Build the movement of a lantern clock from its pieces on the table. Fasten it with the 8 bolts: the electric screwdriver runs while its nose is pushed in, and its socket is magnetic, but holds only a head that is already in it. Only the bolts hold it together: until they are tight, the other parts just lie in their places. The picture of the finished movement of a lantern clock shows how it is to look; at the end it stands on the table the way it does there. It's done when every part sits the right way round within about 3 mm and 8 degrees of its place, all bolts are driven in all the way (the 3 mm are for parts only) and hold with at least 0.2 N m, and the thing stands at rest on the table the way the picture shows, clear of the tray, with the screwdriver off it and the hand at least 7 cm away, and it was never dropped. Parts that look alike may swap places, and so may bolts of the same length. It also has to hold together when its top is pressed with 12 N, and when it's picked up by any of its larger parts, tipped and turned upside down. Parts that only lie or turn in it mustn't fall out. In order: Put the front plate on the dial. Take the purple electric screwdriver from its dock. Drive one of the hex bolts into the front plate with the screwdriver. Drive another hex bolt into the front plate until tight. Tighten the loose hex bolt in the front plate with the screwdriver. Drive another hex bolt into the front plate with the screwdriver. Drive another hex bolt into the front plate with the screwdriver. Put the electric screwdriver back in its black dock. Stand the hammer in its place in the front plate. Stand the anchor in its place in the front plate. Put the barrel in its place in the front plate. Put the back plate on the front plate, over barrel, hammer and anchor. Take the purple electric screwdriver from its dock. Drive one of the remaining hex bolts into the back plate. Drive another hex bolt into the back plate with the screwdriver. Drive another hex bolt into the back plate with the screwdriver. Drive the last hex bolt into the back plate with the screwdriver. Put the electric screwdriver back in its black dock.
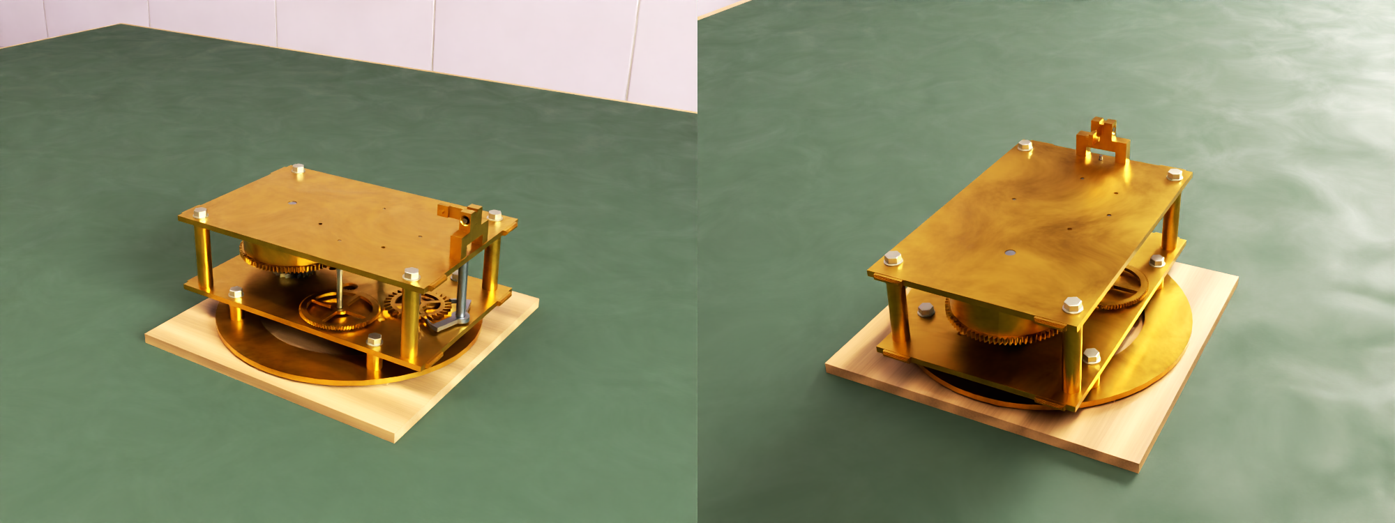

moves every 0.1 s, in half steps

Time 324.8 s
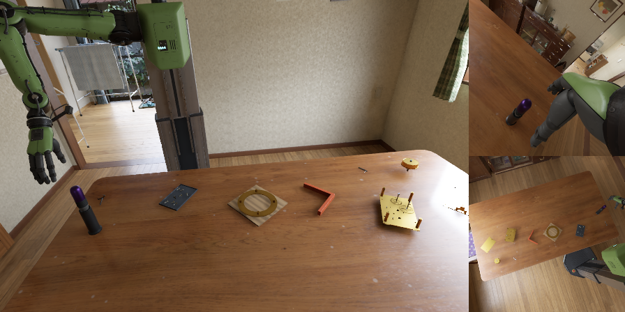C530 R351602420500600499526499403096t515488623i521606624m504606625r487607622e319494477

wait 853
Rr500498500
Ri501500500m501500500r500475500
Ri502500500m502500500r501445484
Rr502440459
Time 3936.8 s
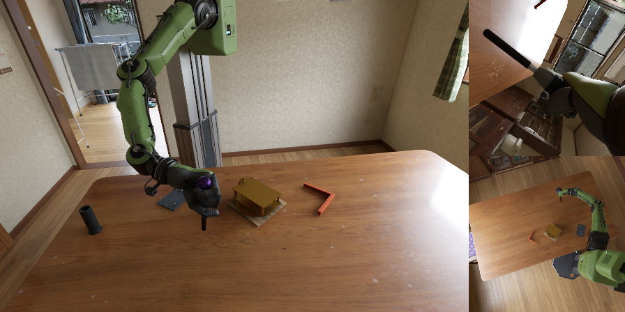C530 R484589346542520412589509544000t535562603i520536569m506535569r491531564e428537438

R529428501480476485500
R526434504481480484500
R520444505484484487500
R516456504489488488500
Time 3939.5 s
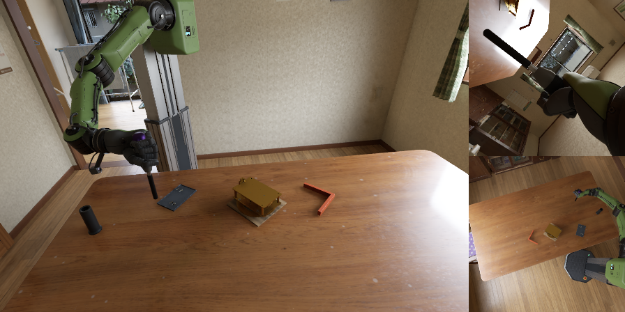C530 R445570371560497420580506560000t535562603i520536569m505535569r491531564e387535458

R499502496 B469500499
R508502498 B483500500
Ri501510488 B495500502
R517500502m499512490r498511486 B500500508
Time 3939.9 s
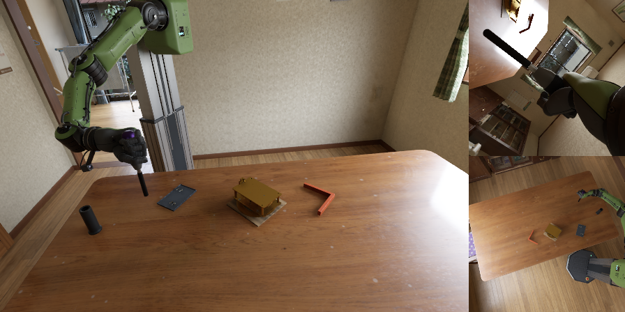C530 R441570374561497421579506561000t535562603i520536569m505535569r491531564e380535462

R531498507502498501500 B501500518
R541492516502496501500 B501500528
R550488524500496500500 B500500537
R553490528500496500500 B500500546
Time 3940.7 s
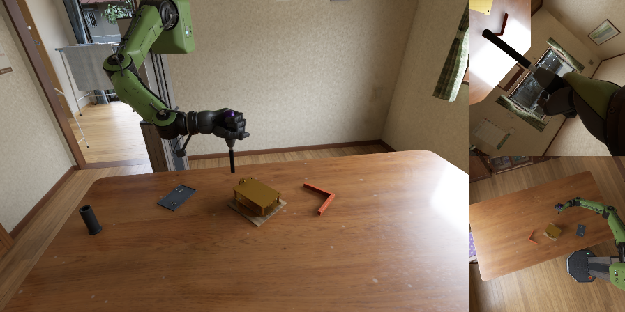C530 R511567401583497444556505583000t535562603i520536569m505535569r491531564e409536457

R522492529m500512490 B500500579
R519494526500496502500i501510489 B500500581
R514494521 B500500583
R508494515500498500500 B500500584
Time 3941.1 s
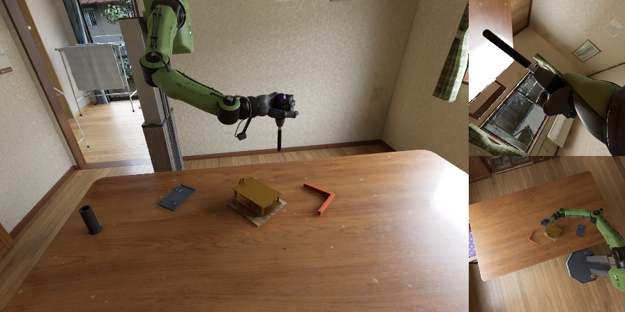C530 R553567434595497468533506594000t535562603i520536569m505535569r491531564e436536459

R503494512 B500500584
B500500583
R496498501 B499500580
R496498493 B499500577
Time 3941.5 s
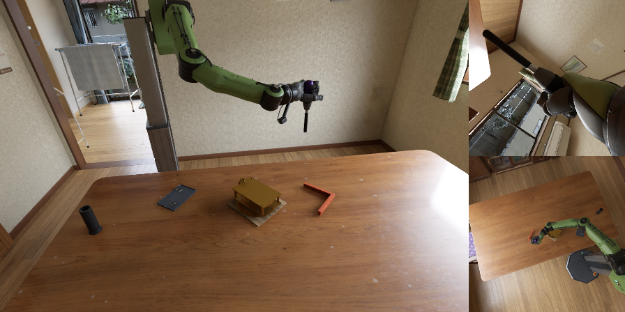C530 R583566471600496491509506599000t535562603i520536569m505535569r491531564e464536467

R494500485500502502500 B500500571
R494502477 B500500565
R494504470500502502500 B500500558
R493504465500502502500m500512491 B500500551
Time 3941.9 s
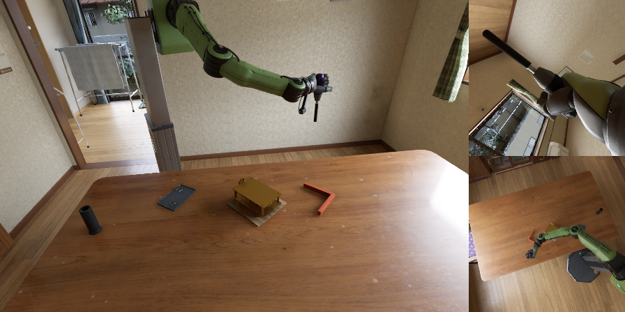C530 R599567498600497508492505600000t535562603i520536569m505535569r491532564e485536478

R493504458499504502500 B500500542
R494504454499504502500 B500500533
R492504446499504502500 B500500523
R491506442500506500500 B500500513
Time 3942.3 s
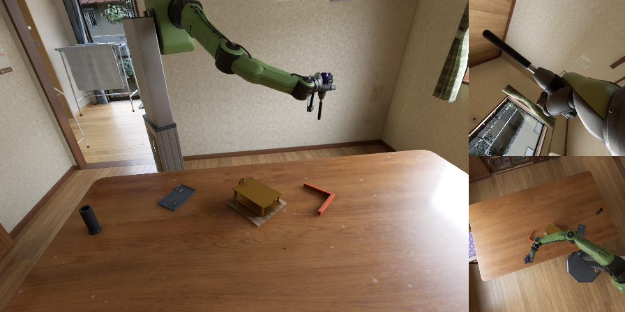C530 R605569504599498514486506599000t535562603i520536569m506535569r491532564e495535485

R491506440500506500500 B501500504
R489506441500506500500 B504500496
R490504445 B509500489
R489504449500504502500 B516500482
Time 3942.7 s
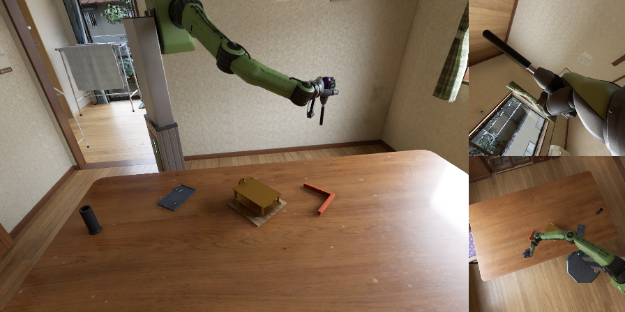C530 R603570491599497510490506599000t535562603i520536569m506535569r491532564e497535487

R490504455500506502500 B522499476
R490504459r499511486 B527499469
R486504462498506500500 B532499464
R485502465m499512491 B537499459
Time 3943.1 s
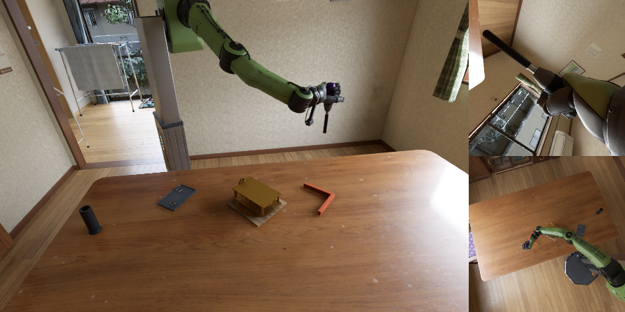C530 R602571471600497497504506600000t535562603i520536569m506535569r491532564e499535486

R483500467500504500500 B543498453
R483504467500504502500 B548498447
R484502469500504502500 B552497443
R483502473500504500500 B556497439
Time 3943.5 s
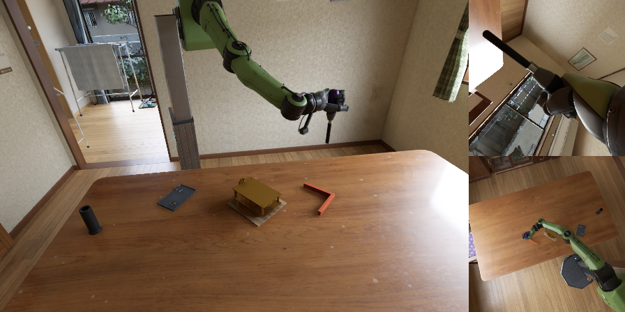C530 R596571446597498478522506597000t535562603i520536569m505535569r491532564e502535484

R479502474 B560496435
R480500480500502500500 B564496431
R480500480500504500500 B567495427
R484500486m500512490 B569495425
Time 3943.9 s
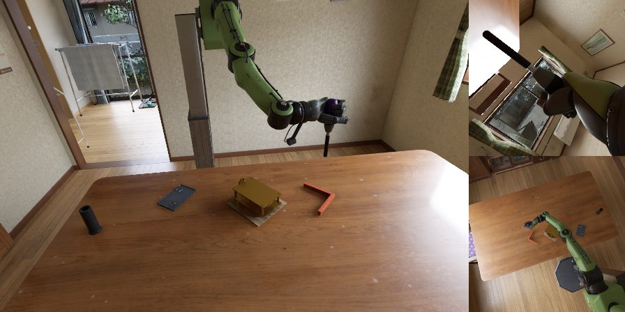C530 R584571420590497456544506590000t535562603i520536569m505535569r491532564e506536480

R482502488500504502500 B572495422
R485500491 B573494422
R486500493 B575494419
R486500493502504500500 B576494418
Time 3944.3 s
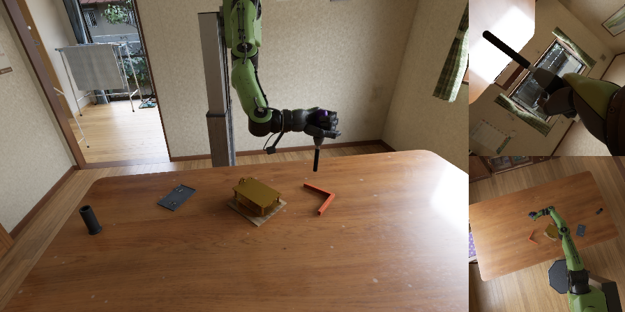C530 R567572397577497436564506576000t535562603i520536569m506535568r491532564e509536475

R491500496 B577494418
R493500498 B577494416
B576494417
B575494418
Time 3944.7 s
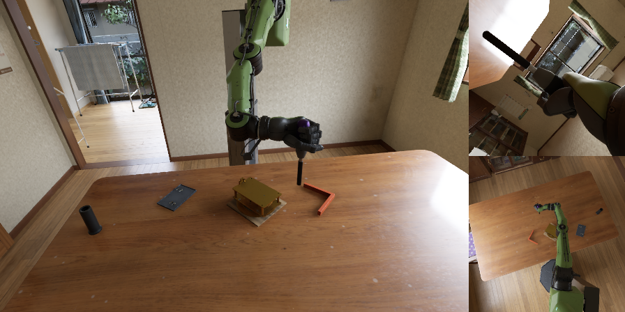C530 R547572379557497418582505557000t535562603i520536569m506535568r491532564e511535469

R500500498 B575494419
R506500499m499512491 B573494422
R512498497500498502500 B570494425
R514498498 B568494427
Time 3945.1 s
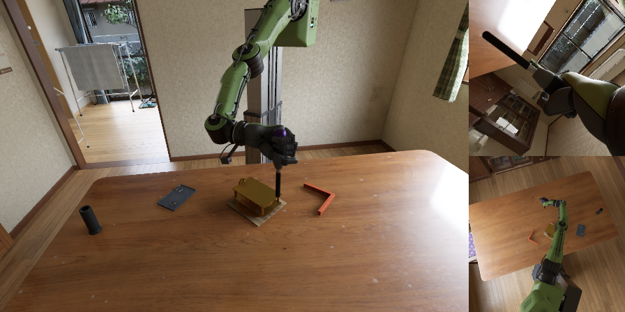C530 R527572367537497407593506537000t535562603i520536569m505535568r491532564e511535463

R514498498500498500500 B565495430
R518498497502496500500r499511487 B562495435
R523498494m500512491 B558496439
R523498492500496502500 B554496443
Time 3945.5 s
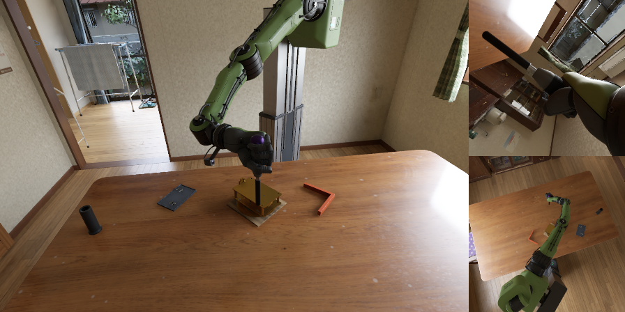C530 R511572359520497402598505520000t535562603i520536569m505535568r491532564e509535459

R527496493 B550497448
R527496491502496501500 B545497453
R532494490502496500500 B540498460
R533498492502496500500 B535498465
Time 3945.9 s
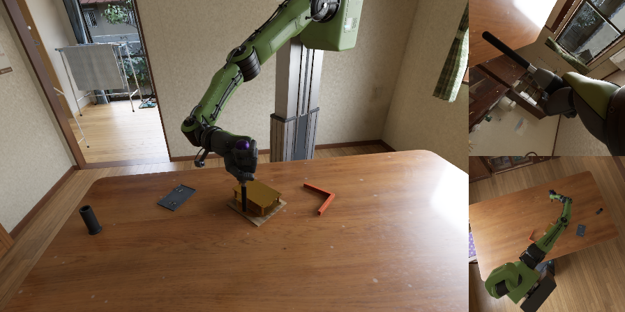C530 R501571354509497400599506509000t535562603i520536569m505535568r491532564e507536456

R538494488500496500500 B530498472
R538496488502496501500i500510489 B524499478
R538494488502496501500 B519499486
R541492490502496500500 B513499490
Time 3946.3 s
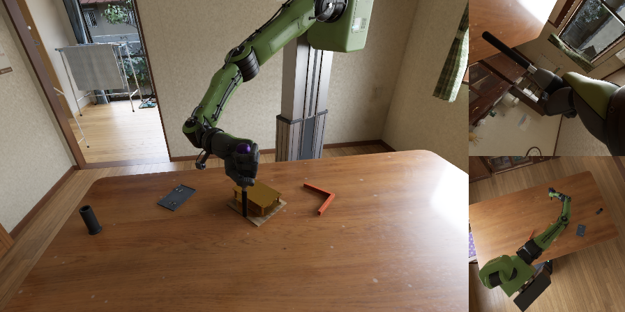C530 R501571349505498400600506505000t535563603i519536569m505535568r491532564e506535454

R537494491500496500500t499503499 B507499494
R531494494 B502499496
Ri501510489 B500499488
R484498510 B499499475
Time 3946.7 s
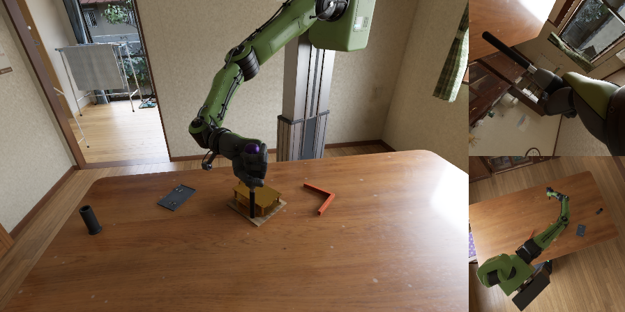C530 R504570348504498400600506504000t535563604i519537569m505535568r491532564e506535454

R448504522502504500500 B499499460
R426502532502508500500 B500499449
R425500538500508500500 B500499439
R438500541500508500500 B500499433
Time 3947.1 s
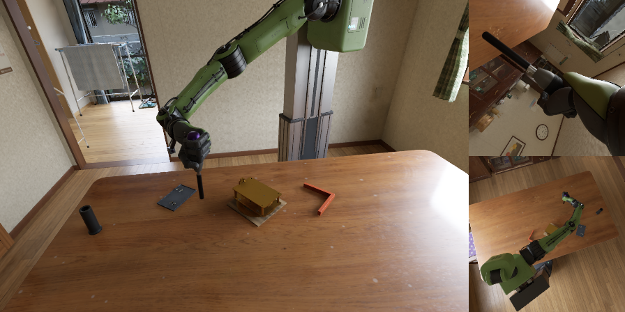C530 R463571373484498401599506484000t535563604i519537569m505535568r491532564e496535467

R454502537500508500500m500512491 B500499427
R465498534500508500500 B500499423
R476500527i502510489 B499499421
R486498518500504500500 B499499421
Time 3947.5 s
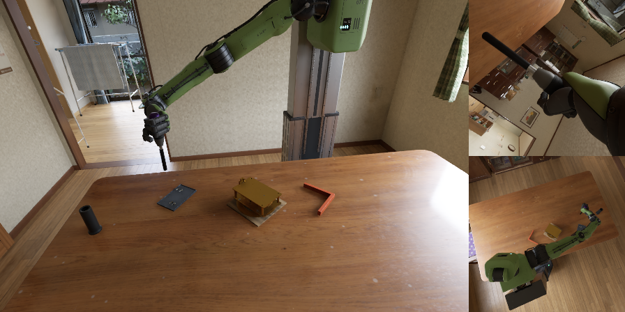C530 R426572415459498409591506459000t535563604i520537569m505535568r491532564e485535490

R494498508500502500500 B499499425
R505496495500500500500 B499499429
R513498480500496500500 B499499437
R520498464502496500500 B499499446
